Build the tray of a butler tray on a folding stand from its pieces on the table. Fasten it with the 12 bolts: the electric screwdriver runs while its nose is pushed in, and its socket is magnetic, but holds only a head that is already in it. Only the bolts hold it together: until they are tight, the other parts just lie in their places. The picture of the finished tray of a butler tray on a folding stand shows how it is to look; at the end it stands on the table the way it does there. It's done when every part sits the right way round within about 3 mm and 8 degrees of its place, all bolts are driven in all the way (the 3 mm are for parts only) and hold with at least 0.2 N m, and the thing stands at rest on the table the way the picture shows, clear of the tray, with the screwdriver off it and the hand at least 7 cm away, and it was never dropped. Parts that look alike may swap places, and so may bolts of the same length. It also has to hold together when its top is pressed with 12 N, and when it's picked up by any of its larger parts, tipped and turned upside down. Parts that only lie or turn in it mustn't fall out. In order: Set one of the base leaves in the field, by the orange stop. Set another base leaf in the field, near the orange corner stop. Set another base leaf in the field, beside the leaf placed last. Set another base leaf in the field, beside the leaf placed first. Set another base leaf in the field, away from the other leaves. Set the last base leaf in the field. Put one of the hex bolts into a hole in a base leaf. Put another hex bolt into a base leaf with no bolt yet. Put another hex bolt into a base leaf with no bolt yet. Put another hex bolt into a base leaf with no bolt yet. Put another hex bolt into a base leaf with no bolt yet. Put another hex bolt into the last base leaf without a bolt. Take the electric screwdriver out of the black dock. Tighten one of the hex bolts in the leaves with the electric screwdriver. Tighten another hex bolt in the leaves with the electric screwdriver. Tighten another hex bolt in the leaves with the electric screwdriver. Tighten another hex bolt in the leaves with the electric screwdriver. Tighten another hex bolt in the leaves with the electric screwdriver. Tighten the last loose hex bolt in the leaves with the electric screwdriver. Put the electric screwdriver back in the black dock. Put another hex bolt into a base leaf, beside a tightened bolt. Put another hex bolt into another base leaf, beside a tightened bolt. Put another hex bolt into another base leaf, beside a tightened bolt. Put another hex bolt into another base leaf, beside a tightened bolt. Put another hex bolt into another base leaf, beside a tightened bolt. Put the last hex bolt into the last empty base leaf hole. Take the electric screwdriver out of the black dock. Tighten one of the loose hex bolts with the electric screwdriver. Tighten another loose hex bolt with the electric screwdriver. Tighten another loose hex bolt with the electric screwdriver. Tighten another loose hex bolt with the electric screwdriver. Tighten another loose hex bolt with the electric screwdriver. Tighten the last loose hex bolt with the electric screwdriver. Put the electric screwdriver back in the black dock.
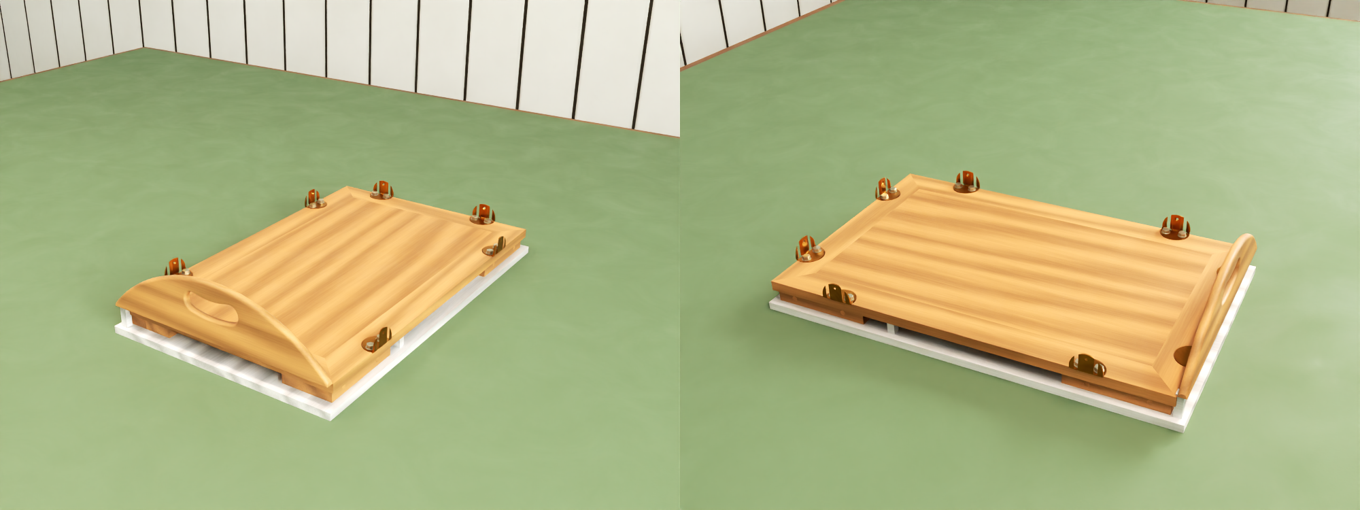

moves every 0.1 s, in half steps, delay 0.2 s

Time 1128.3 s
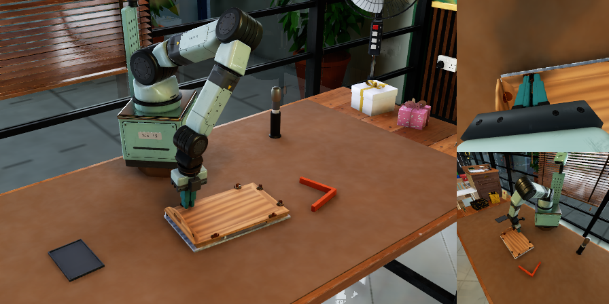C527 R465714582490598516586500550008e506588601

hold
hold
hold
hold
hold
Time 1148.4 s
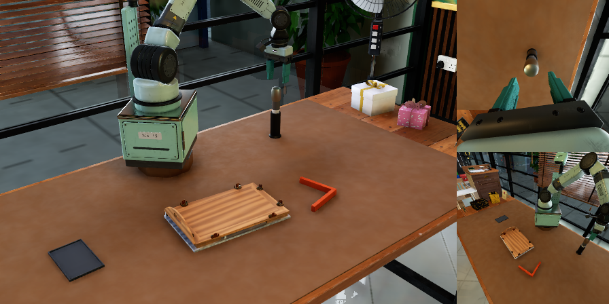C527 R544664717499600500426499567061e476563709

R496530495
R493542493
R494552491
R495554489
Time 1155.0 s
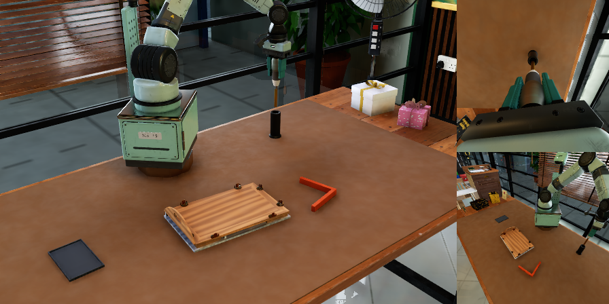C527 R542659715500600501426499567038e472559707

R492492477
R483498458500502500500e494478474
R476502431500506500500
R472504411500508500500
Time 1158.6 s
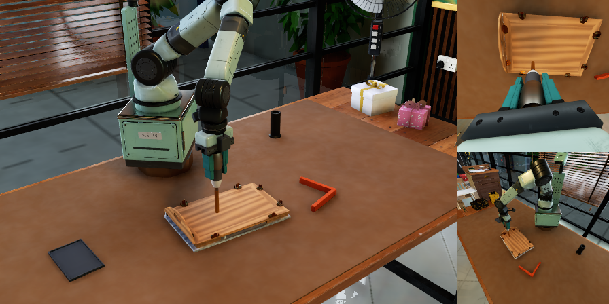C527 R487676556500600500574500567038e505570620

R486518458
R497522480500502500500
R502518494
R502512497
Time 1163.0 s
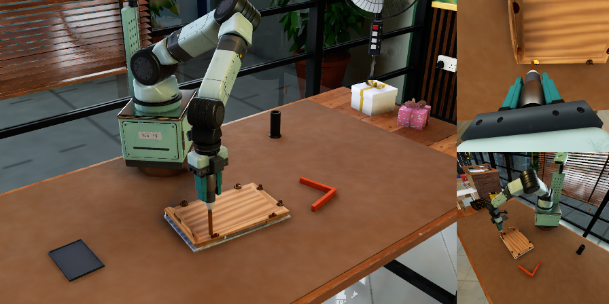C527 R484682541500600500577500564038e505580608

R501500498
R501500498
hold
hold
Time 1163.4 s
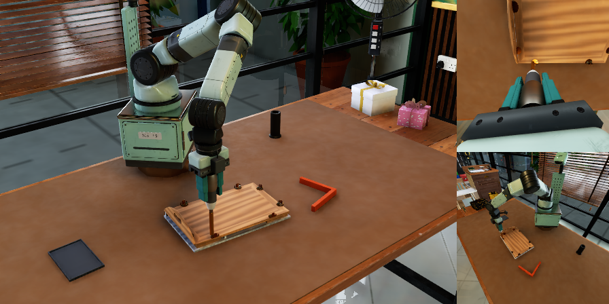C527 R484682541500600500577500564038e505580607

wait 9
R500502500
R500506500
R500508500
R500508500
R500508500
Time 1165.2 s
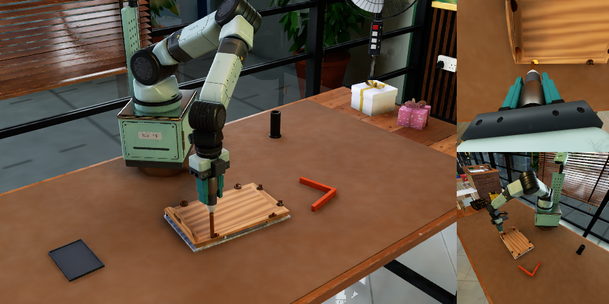C527 R485684541500600500577500564038e505581607

hold
hold
hold
R500508500
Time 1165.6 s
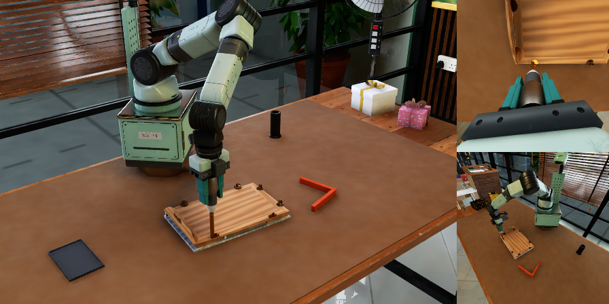C527 R485684541500600500577500564038e505581607

hold
hold
hold
hold
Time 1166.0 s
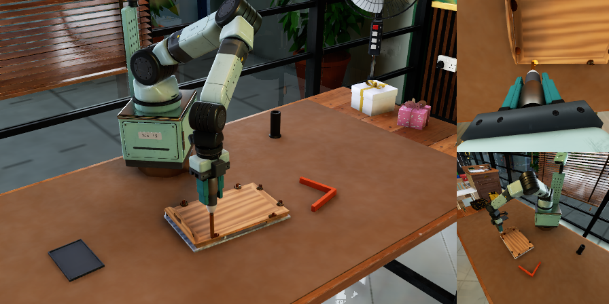C527 R485684541500600500577500564038e506582607

hold
R500508500
hold
hold
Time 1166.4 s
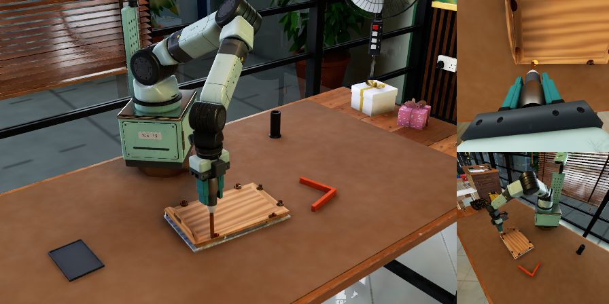C527 R485684541500600500577500564038e506582607

hold
hold
hold
hold
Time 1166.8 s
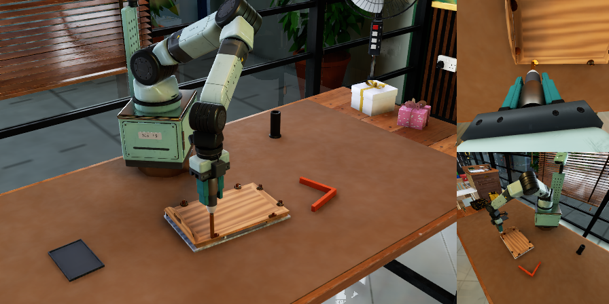C527 R485685541500600500577500564038e506582606

R500508500
hold
hold
hold
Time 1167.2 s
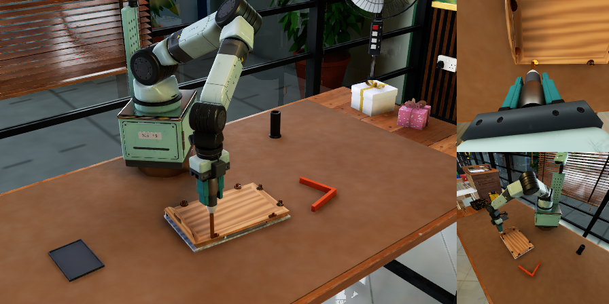C527 R485685541500600500577500564038e506582606

hold
hold
hold
hold
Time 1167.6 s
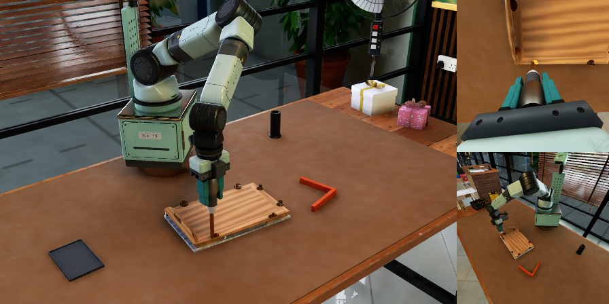C527 R485685541500600501576500565038e506582606

R500508500
hold
hold
hold
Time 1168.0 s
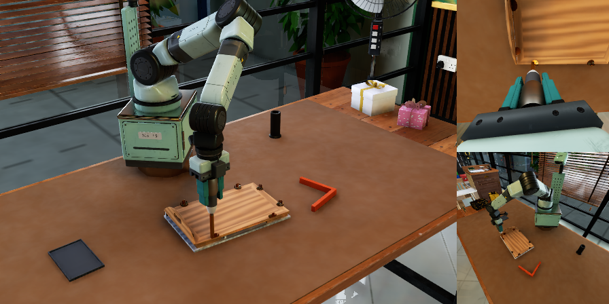C527 R485685541500600500577500564038e506582606

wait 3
Re524530507
hold
R500506500
hold
hold
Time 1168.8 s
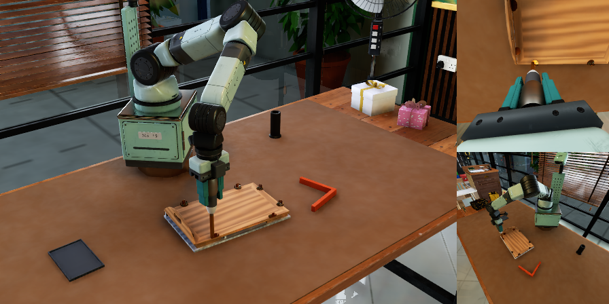C527 R485685541500600501577499564038e508585607

R500504500497496500500
R500502500497490500500
R501488498500490500500
R501474498
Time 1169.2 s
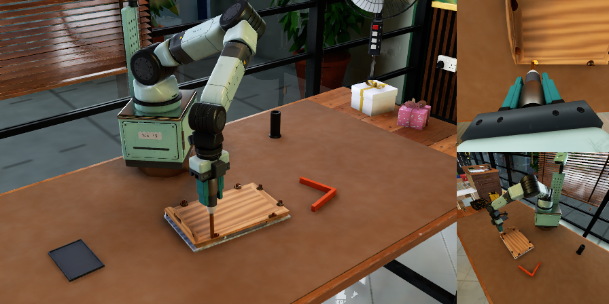C527 R485685541500600500575500566038e508585608

R501474498
R500484500
R500494500
hold
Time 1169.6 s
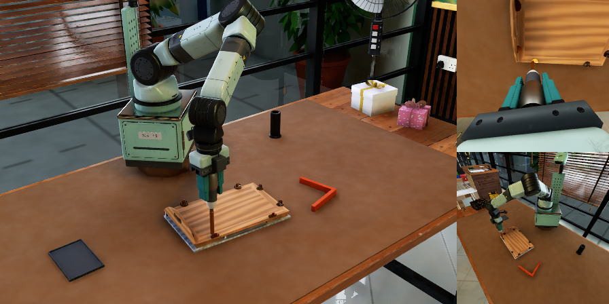C527 R485681541500600500573500568038e508583609

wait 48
R500496500
R499492502
R498486503
R498482506
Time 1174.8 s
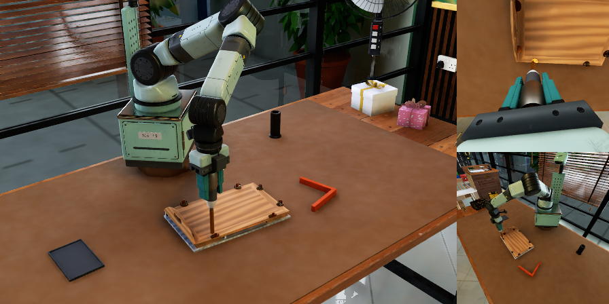C527 R485680541500600500573500568038e508582609

R511486513
R528492520
R552496530500502500500
R570496540
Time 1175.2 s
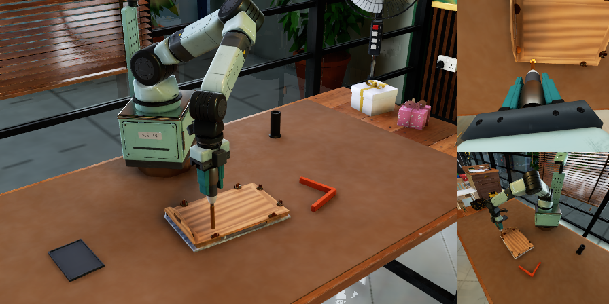C527 R486678543500600500573500568038e508581611

R586496549500504500500
R587498550500504500500
R592500553500504500500
R591500555500504500500
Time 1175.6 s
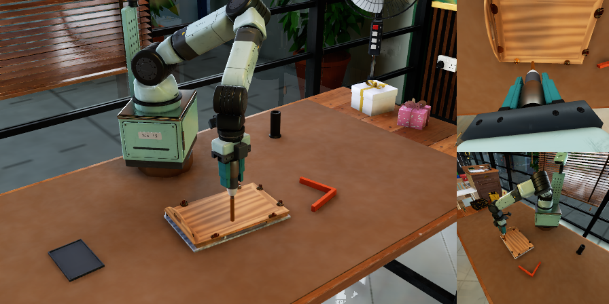C527 R503677553500600500575500566038e514580624

R580502550
R565502539501502498500
R541508522
R517518507
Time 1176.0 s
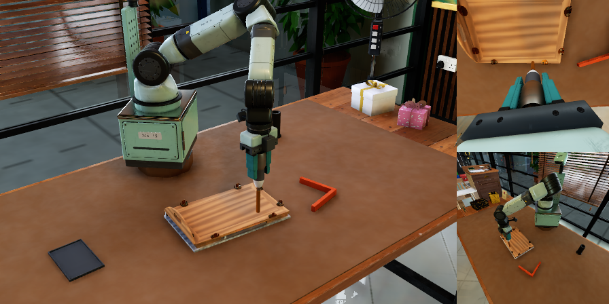C527 R519678562500600500576500565038e518582634

R504520498
R501514496
R500506497
hold
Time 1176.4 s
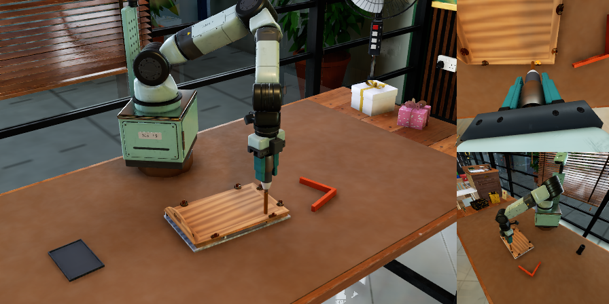C527 R523682564501600501577499564038e520585636

hold
R500498500
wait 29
R503496502
R508494503
R509494504
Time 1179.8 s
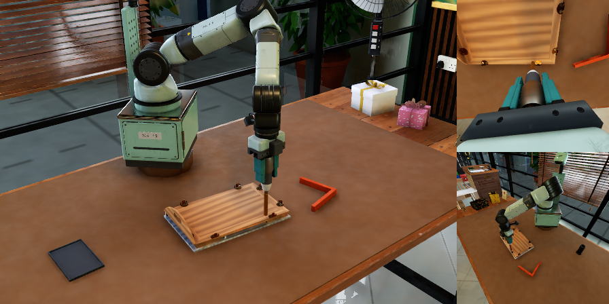C527 R522682564501600500577499564038e520585636

R509496504
R509498504
R508500503
R506500502
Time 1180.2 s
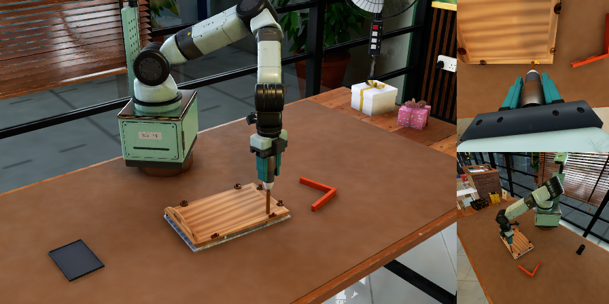C527 R525681565500600501577499564038e520585637

R504498501
R503498500
R501498498
hold
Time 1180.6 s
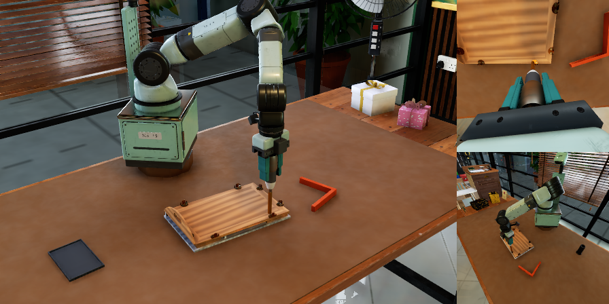C527 R525682565500600501577499564038e520585637

R501498498
hold
hold
hold
hold
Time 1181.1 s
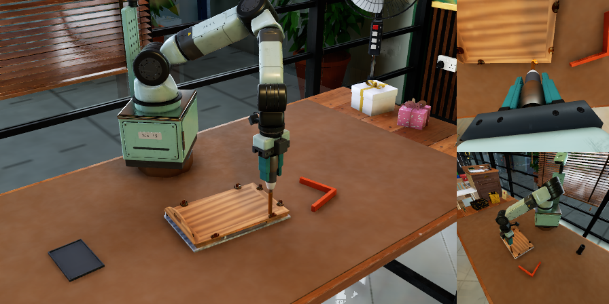C527 R526682565501600500577499564038e520585637

hold
hold
hold
R500500500
hold
R501500498
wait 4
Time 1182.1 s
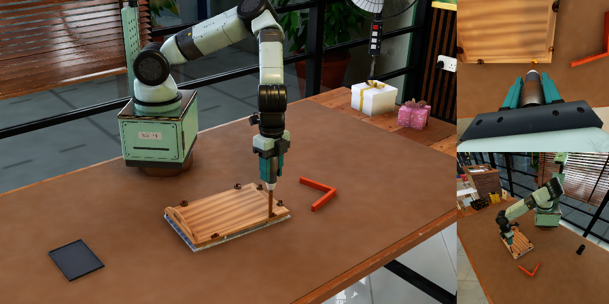C527 R526682565500600501577499564038e520586637

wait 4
R500500500
R500504500
R500508500
R500510500
R499510502
R499510502
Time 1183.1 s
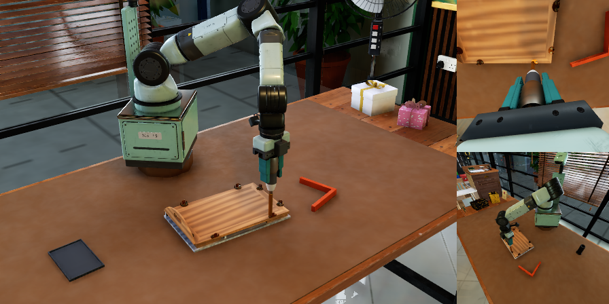C527 R526683564500600500577499564038e521586636

hold
hold
hold
R500506500
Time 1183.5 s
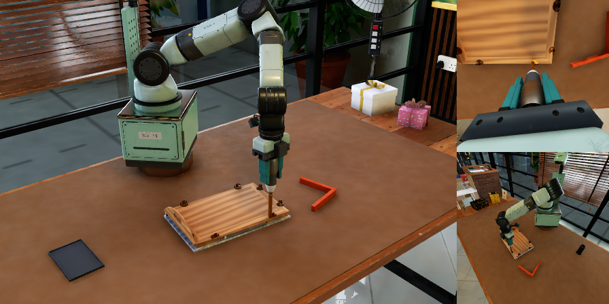C527 R526684565500600501577499564038e521586636

R500508500
hold
hold
hold
R500508500
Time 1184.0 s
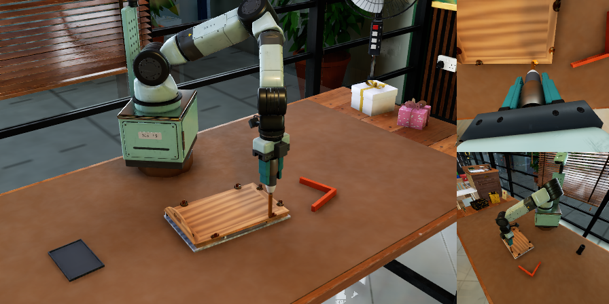C527 R526684564500600501576499564038e521587636

hold
hold
hold
R499508502
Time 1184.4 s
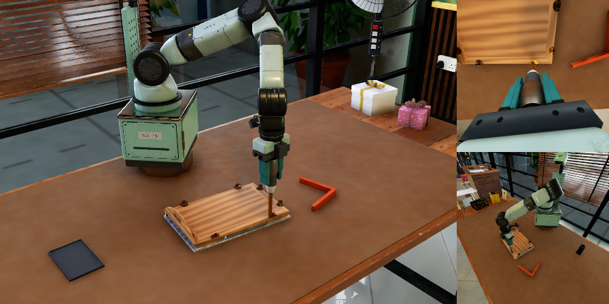C527 R526684564500600501576499564038e521587636

hold
hold
hold
hold
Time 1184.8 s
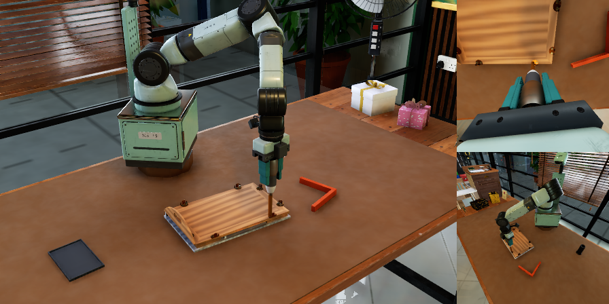C527 R526684564501600501576499564038e521587636

R500508500
hold
hold
hold
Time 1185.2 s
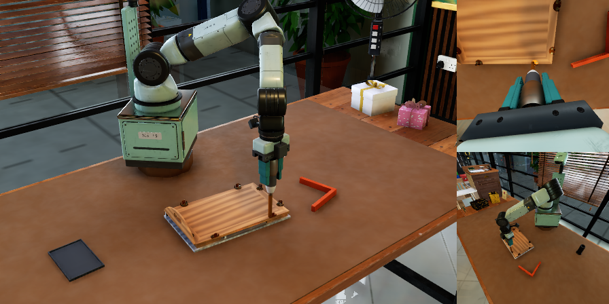C527 R526684564501600501576499564038e521587636

hold
R500508500
hold
hold
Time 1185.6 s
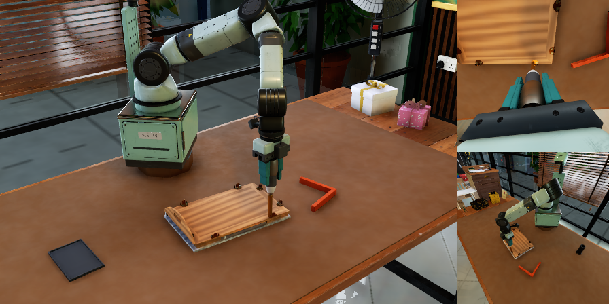C527 R526685564500600501576499564038e521587636

hold
hold
R499508502
hold
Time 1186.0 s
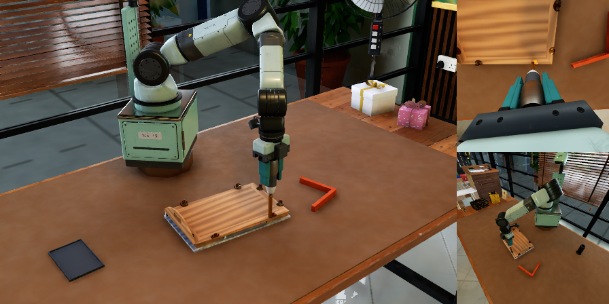C527 R526685564500600501576499565038e521587636

hold
hold
hold
hold
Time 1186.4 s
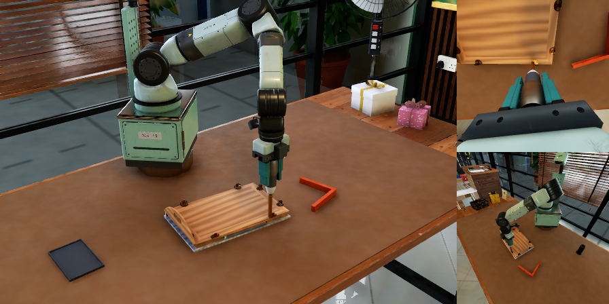C527 R526685564501600501576499565038e521587636

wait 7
R500504500499496502500
R500500500499490502500
R500486500
R499474502498496499500
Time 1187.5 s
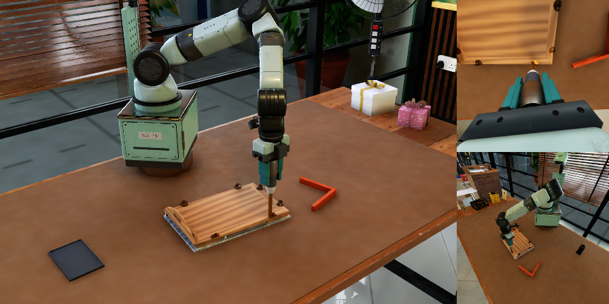C527 R526685564500600501575500566038e521587636

R499474502
R500484500500500500500
hold
hold
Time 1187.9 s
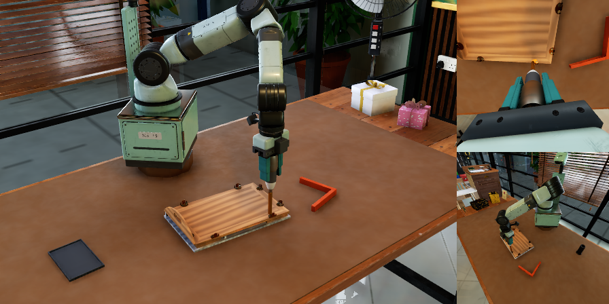C527 R526681565501600500573500568038e520584637

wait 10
R500496500
R499492502
R499488504500498500500
R499484504500496500500
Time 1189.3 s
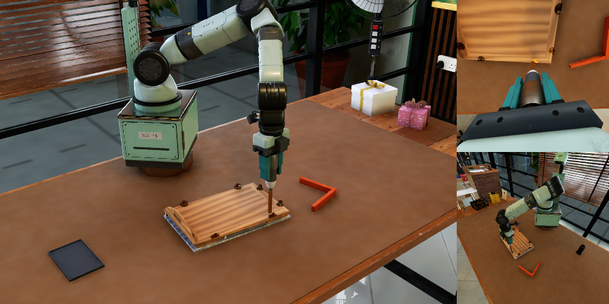C527 R526680565500600500573500568038e520584637

R501486506500490500500
R504490508500482500500
R509496511500474500500
R511496513500468500500
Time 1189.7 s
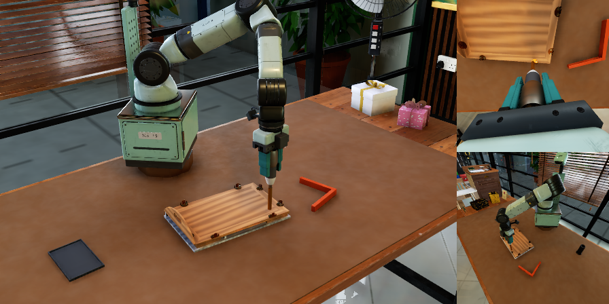C527 R526678565500600500571500571038e519582638

R511498513500462500500
R509496511500460500500
R509498509500462500500
R509498509500462500500
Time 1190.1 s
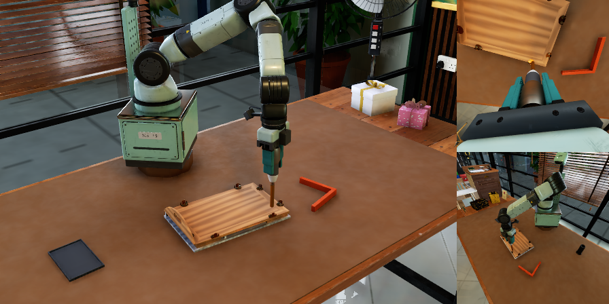C527 R528677568500600500550500587038e518580640

R507498507500462500500
R509498509500460500500
R507496507500462500500
R506496509500462500500
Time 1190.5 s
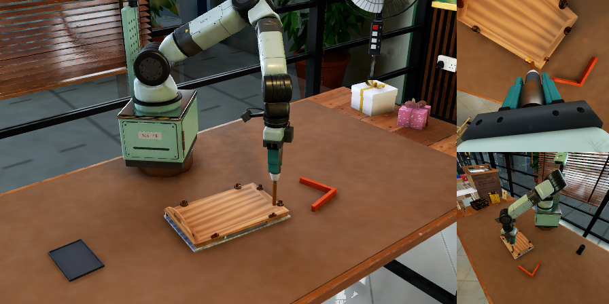C527 R529677570500600500524500597038e517578640

R506498509500462500500
R507498510500460500500
R507498507500460500500
R507498507500462500500
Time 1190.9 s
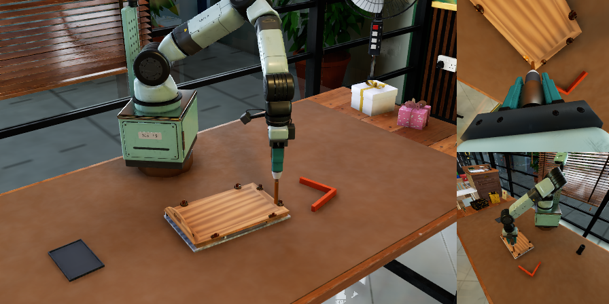C527 R531677572500600500496500600038e515575640

R507498507500462500500
R509498509500462500500
R509498509500462500500
R510498510500462500500
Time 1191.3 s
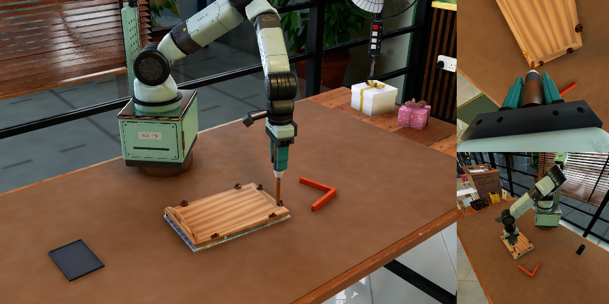C527 R532677573500600500471500596038e514574640

R510500510500464500500
R509504509500470500500
R507510507500478500500
R507516505500486500500
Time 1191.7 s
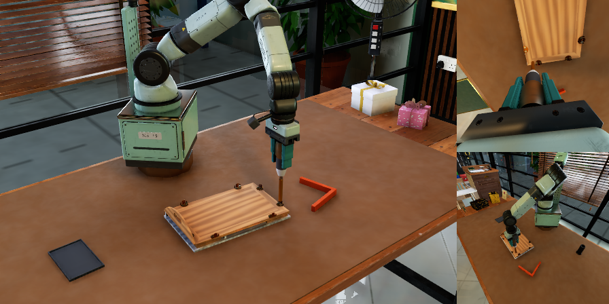C527 R535677575500600500443500582038e513572639

R505518503500492500500
R503516502
R502510501
hold
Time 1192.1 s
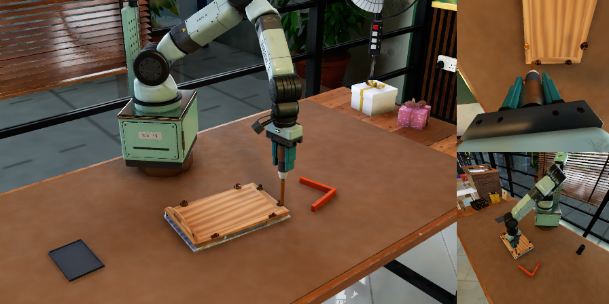C527 R536680576500600500436500577038e514574639

hold
hold
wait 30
R498496503
R495496507
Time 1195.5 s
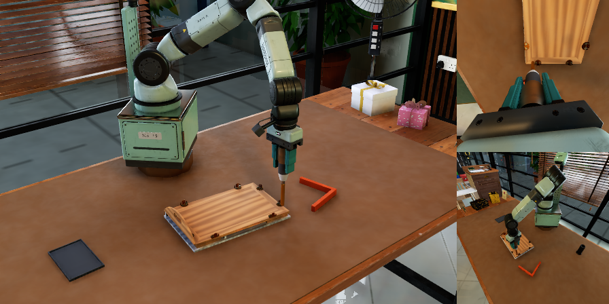C527 R536682576500600500436500577038e514574639

R496498509
R496500509
R495498507
R497498505
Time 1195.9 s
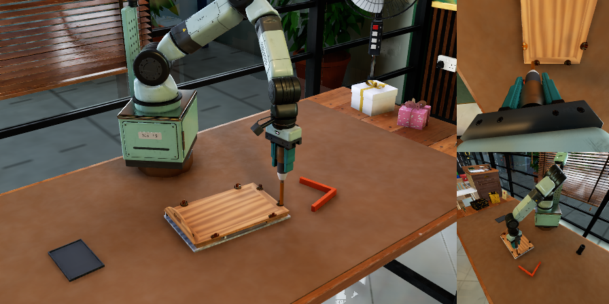C527 R535682578500600500436500577038e514574639

R499498504
R502500504
hold
hold
